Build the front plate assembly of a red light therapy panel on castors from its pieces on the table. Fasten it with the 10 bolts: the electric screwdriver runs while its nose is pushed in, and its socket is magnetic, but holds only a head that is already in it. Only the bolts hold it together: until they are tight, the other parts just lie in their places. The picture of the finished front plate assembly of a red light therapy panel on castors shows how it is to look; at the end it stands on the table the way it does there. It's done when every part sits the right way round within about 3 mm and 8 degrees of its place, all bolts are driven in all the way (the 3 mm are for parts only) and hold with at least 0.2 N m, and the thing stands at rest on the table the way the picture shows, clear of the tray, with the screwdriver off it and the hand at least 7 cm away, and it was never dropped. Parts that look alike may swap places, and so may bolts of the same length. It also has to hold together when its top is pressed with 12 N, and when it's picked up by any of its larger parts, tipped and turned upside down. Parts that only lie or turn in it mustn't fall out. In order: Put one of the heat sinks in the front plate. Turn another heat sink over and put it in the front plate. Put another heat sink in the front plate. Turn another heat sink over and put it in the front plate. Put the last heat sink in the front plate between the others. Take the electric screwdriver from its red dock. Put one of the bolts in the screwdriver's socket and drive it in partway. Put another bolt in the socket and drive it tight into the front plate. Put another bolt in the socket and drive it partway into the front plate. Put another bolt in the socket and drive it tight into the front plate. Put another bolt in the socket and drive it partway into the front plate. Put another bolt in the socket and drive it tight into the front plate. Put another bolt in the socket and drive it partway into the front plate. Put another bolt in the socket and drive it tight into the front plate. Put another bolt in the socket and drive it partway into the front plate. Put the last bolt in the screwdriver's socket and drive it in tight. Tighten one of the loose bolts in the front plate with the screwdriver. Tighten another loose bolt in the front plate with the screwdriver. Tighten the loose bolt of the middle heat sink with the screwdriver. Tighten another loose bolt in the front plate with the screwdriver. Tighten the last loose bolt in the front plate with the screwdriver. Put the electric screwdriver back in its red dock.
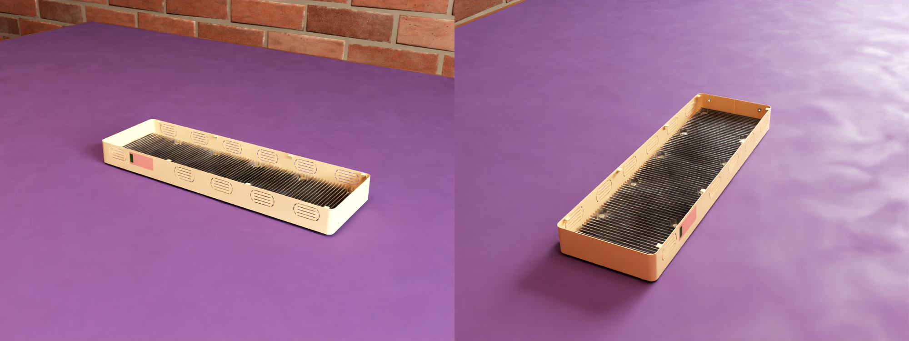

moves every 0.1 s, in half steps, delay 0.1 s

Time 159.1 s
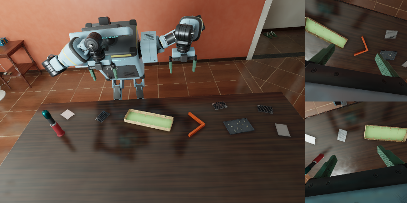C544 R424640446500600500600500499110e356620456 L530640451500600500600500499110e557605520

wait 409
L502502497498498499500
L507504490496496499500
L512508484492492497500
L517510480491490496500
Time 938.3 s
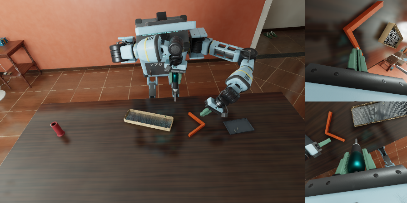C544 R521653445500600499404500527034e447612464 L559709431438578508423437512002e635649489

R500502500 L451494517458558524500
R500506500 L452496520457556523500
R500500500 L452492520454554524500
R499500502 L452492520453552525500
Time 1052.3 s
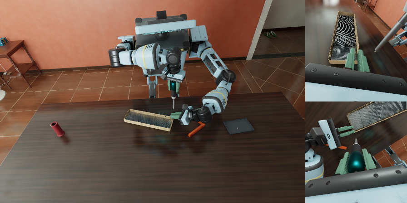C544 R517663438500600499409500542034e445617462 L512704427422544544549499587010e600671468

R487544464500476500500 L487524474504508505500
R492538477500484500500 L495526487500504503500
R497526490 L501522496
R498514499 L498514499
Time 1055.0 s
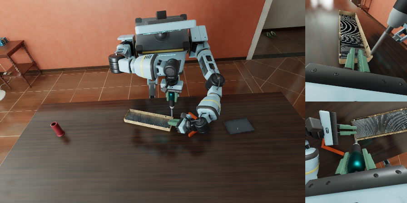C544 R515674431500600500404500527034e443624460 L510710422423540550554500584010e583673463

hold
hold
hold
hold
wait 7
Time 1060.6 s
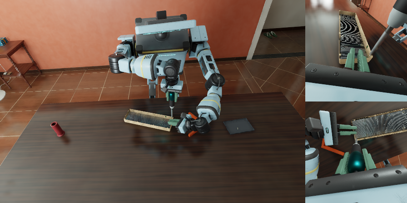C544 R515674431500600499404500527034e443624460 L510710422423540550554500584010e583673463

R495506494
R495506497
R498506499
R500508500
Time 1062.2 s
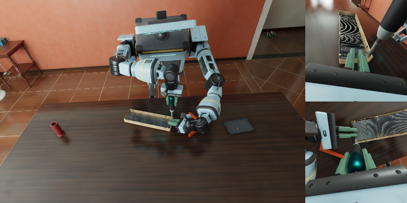C544 R515680429500600500404500527034e443628459 L510710422423540550554500584010e583673463

hold
R500498503
R500498503
hold
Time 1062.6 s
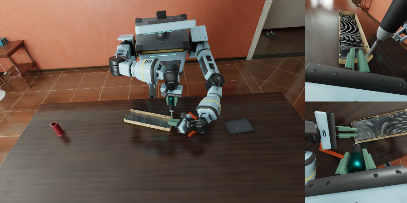C544 R514681430500600500404500527034e443628459 L510710422423540550554500584010e583673463

R499500502
hold
R500502503
hold
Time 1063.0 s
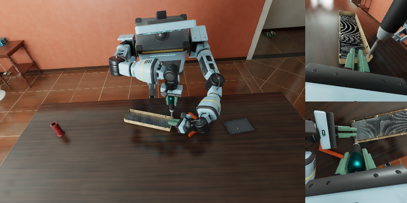C544 R514681430500600499404500527034e443628459 L510710422423540550554500584010e583673463

R500500500
hold
R500500500
hold
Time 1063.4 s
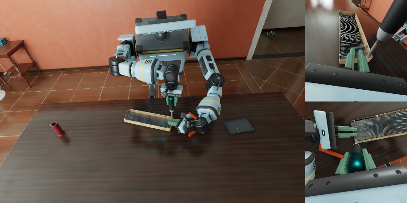C544 R514681430500600499404500527034e443628459 L510710422423541550554500584010e583673463

R500502500
hold
R500498500
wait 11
R502500501
hold
R502500501
R502500501
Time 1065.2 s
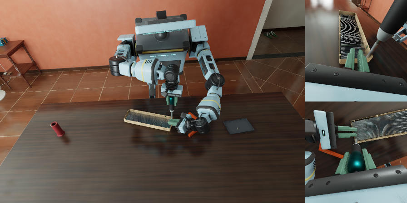C544 R515681430500600499404500527034e443628459 L510710422423541550554500584010e583673463

R503500500
hold
hold
hold
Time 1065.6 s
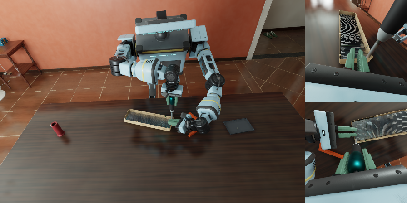C544 R515681430499600499404499527034e443628459 L510710422423541550554500584010e583673463

R499500502
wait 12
R500500500
hold
R503500500
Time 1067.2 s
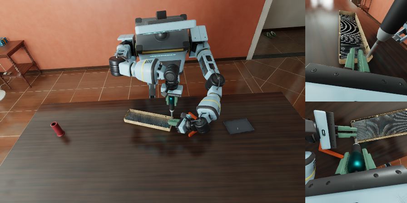C544 R515681430500600499404500527034e443628459 L510710422423540550554500584010e583673463

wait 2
R502500501
hold
R500500500
R498500499
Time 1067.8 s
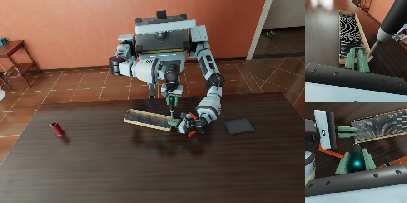C544 R515681430499600499404499527034e443628459 L510710422423541550554500584010e583673463

hold
hold
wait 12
R498500499
R497500500
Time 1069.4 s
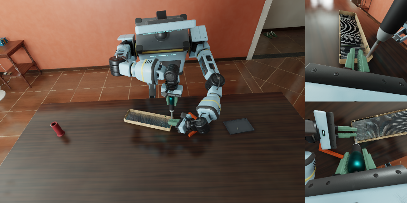C544 R515681430500600499404500527034e443628459 L510710422423541550554500584010e583673463

R497500500
R497500500
hold
R500500500
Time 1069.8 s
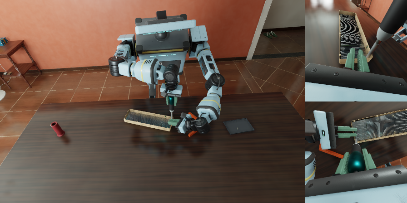C544 R514681430500600499404501527034e442628459 L510710422423540550554500584010e583673463

hold
R502500501
hold
hold
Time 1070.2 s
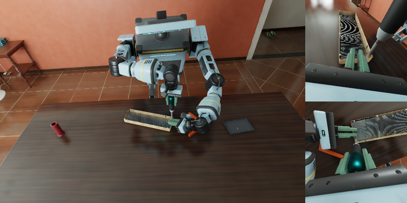C544 R514681430500600499404500527034e442628459 L510710422423540550554500584010e583673463

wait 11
R503500500
hold
hold
hold
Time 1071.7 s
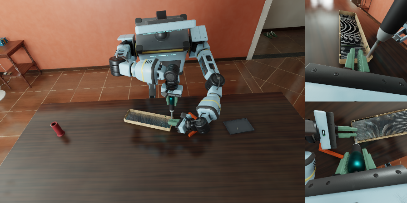C544 R515681430499600499404500527034e443628459 L510710422423541550554500584010e583673463

hold
R500500500
R499500502
hold
R500500500
hold
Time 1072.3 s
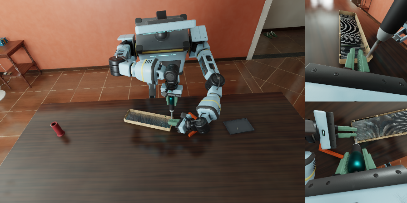C544 R514681430500600499404500527034e443628459 L510710422423541550554500584010e583673463

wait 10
R502500501
hold
R502500504
hold
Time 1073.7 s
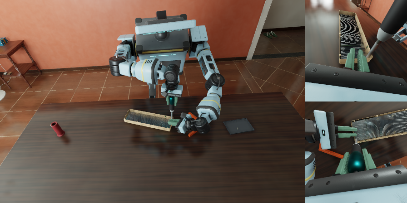C544 R515681430499600499404500527034e443628459 L510710422423540550554500584010e583673463

hold
R500500500
R498500499
R498500499
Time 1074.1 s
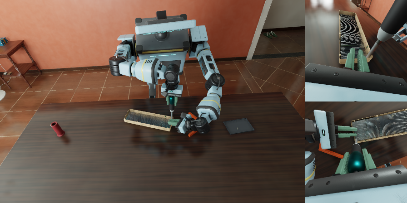C544 R515681430499600499404500527034e443628459 L510710422423540550554500584010e583673463

hold
hold
R500500500
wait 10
R501500498
R500500497
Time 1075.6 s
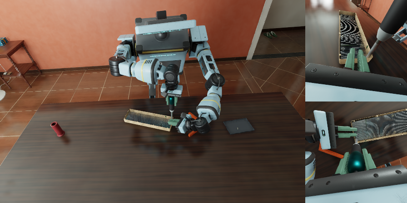C544 R514681430500600499404500527034e443628459 L510710422423540550554500584010e583673463

hold
R500500497
hold
R500500500
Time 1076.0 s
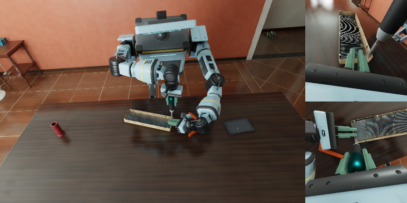C544 R514681430500600500404500527034e443628459 L510710422423541550554500584010e583673463

R500500503
hold
hold
hold
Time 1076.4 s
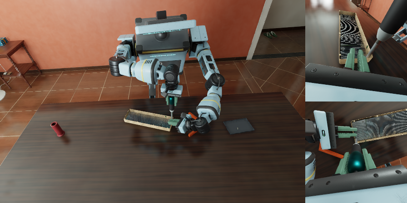C544 R514681430500600499404500527034e443628459 L510710422423541550554500584010e583673463

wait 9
R498500499
R500500500
hold
R502500501
R503500502
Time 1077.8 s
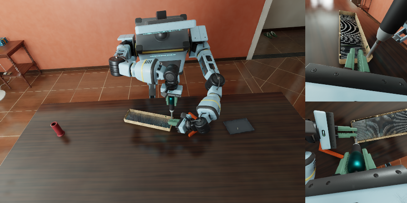C544 R514681430500600499404500527034e443628459 L510710422423541550554500584010e583673463

hold
hold
R500500500
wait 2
R500500500
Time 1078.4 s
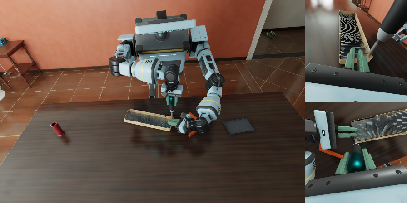C544 R515681430500600499404500527034e443628459 L510710422423541550554500584010e583673463

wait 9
R500500500
hold
hold
R499500502
hold
R499500502
R499500502
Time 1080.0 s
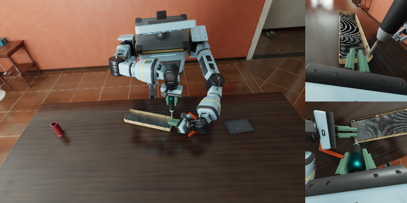C544 R514681430500600499404500527034e442628459 L510710422423540550554500584010e583673463

hold
R500500500
R503500500
hold
R500500500
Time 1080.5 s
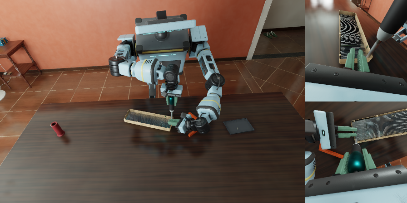C544 R514681430500600499404500527034e443628459 L510710422423541550554500584010e583673463

hold
hold
hold
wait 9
R501500498
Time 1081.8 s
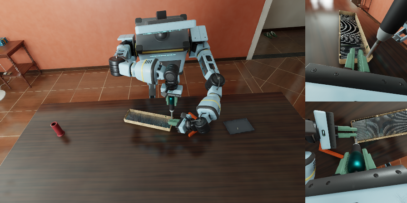C544 R514681430500600499404500527034e443628459 L510710422423540550554500584010e583673463

hold
R503500500
hold
R501500498
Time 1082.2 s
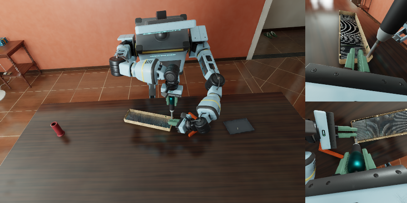C544 R515681430499600500404499527034e443628459 L510710422423541550554500584010e583673463

R500500500
R499500502
hold
hold
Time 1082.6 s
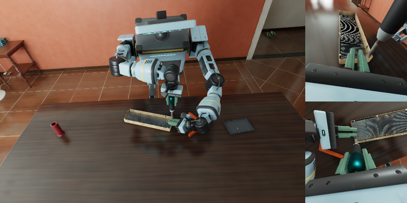C544 R515681430500600499404500527034e443628459 L510710422423540550554500584010e583673463

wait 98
R500502500
R500506500
R500508500
R500510500
R500510500
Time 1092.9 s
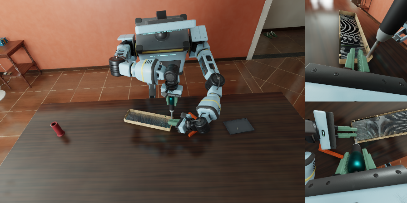C544 R515681430500600499404500527034e443628459 L510710422423541550554500584010e583673463

R500510500
hold
hold
hold
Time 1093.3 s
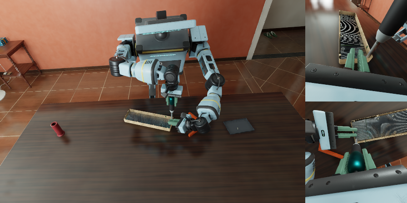C544 R514682430500600499404500527034e443629459 L510710422423541550554500584010e583673463

hold
hold
hold
hold
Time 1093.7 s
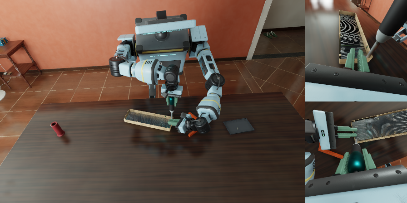C544 R514682430500600499404500527034e443629459 L510710422423541550554500584010e583673463

hold
hold
hold
hold
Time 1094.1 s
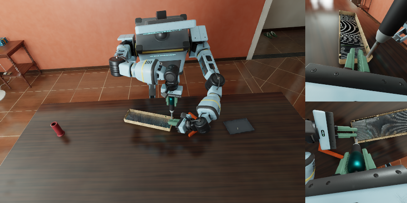C544 R514682430500600499404500527034e443629459 L510710422423541550554500584010e583673463

hold
R500504500
R500500500
R500498500
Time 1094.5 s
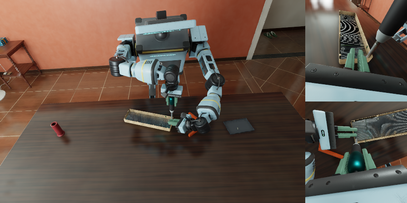C544 R514682430500600499404500527034e443629459 L510710422423541550554500584010e583673463

hold
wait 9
L500504500
L500510500
L500512500
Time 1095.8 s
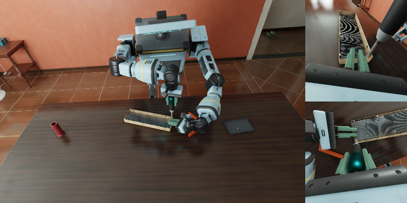C544 R514681430500600499404500527034e443628459 L510711422423541550554500584010e583673463

L502512501
hold
L503510500
hold
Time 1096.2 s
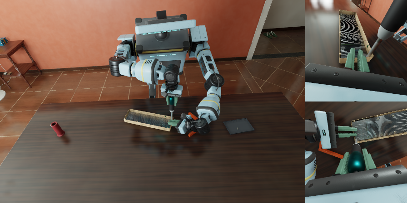C544 R514681430500600499404500527034e443628459 L510712422423540550554501584009e582674464

hold
hold
R501500498
R501498498
R500494500
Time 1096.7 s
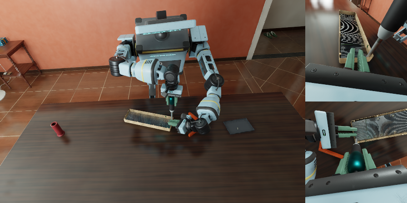C544 R514681430500600499404500527034e443629459 L510712422423540550554500584010e582674463

R500490500
R500486500
hold
hold
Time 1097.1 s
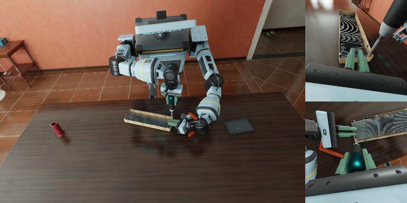C544 R514680430500600499404500527034e443628459 L510712422423540550555500584010e582674463

hold
hold
hold
hold
hold
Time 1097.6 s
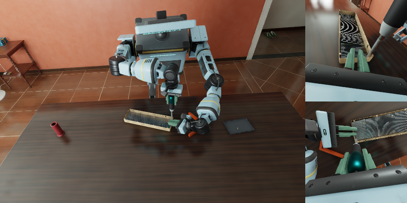C544 R514680430500600499404500527034e443628459 L510712422423540550555500584010e582674463

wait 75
R501498498
R501492498 L503504500
R498484499 L501494498
R498472499 L501478498
R498460499 L500462500
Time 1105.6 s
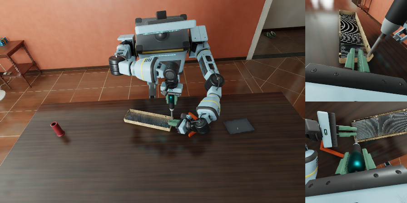C544 R514678430500600500404500527034e443627459 L510711421423540550554500584010e582674463

R500450500 L500452503
R498446499 L502446501
R500450500 L501450498
R500456500 L500458500
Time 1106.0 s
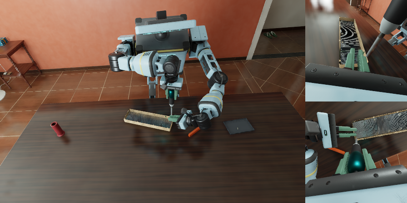C544 R514667430500600500404500527034e444622460 L510700422423541550554500584010e587670463

R502468501 L500470500
R502478501 L500482500
R500490500 L500490500
L500496500
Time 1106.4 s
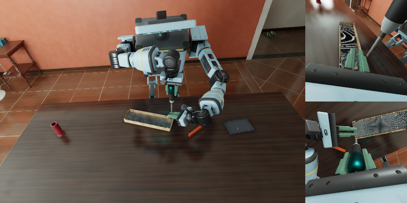C544 R514661430500600499404500527034e445619461 L510694421423541550554500584010e588667462

hold
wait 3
R500496500
R500486503
R500470503
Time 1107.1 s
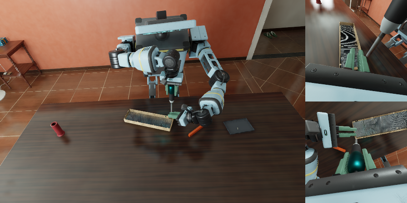C544 R514661430500600500404500527034e445619461 L510694421423540550554500584010e588667462

R500448503
R502428501
R502414501
R502408501
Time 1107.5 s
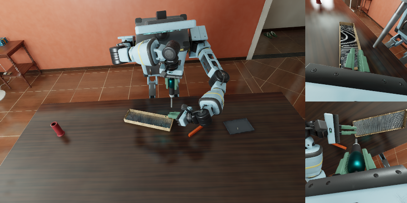C544 R514648430500600500404500527034e447614463 L510694421423540550554500584010e588667462

R502414501
R502430501
R502452501
R499470502
